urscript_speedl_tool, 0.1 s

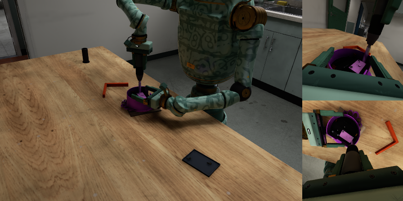R -44 461 1083, 1 100 1, -94 1 35, 37. L -35 565 1014, -82 0 57, 57 1 82, 100. Base. Camera 649, 1 52 86, 100 -2 0

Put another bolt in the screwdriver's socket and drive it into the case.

speedl(in_tool([-0.003, 0.003, -0.008, 0.00, 0.00, 0.00]), a=5) # right
rq_move(192) # right
speedl(in_tool([0.000, 0.000, 0.000, -0.01, 0.01, -0.03]), a=5) # left
rq_move(23) # left
set_base([0.000, 0.000, 0.00])
